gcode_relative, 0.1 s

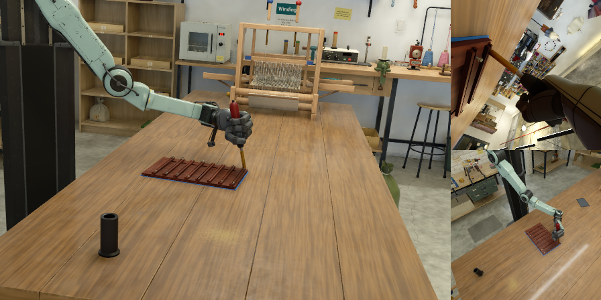R 450 550 149, 86 -51 -3, 51 85 13, 0, tips 44 78 122, 27 50 78, 7 49 78, -13 43 74. Base. Camera 1913 -158 566, -87 40 -28, 40 91 7

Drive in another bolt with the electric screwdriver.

G91 G1 X-4.6 Y-6.1 Z-1.1 A2.7 B-2.3 C-0.3 S0.0
